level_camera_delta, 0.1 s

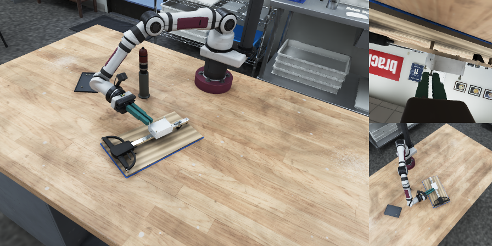R -76 615 709, 78 17 -61, 59 15 80, 6. Camera 1448, 5 66 75, 100 -8 0

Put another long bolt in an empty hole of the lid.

R500500500500499500514
